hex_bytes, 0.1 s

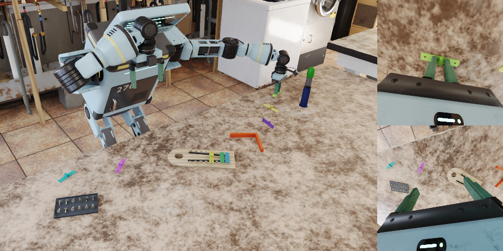R -144 570 1243, -1 100 -1, 79 1 62, 110. L 546 897 1864, 0 100 0, -59 0 -81, 20. Base. Camera 915, 1 53 85, 100 -3 0

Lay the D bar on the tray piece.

8008008008008008000007F6809805800800800FFF800800800
